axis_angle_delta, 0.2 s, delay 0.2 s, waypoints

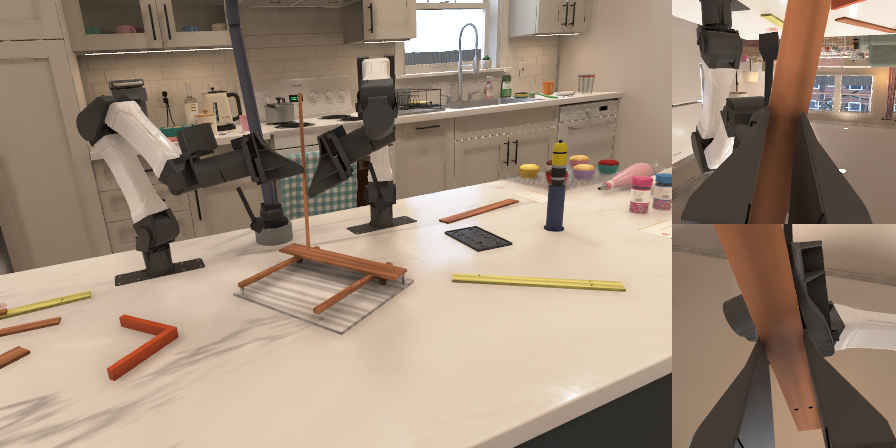R 293 -15 236, 35 92 19, -91 38 -18, 26. L 308 8 191, -27 -88 -39, 91 -36 18, 20. Camera 1169 -317 412, -88 38 -30, 41 91 -7

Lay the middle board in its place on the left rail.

right position: 0.0 0.0 0.1; rotation: 0.38 -0.18 0.91 0.4; gripper: 1.6
left position: -0.1 0.1 0.0; rotation: -0.53 -0.85 0.02 0.7; gripper: 2.8
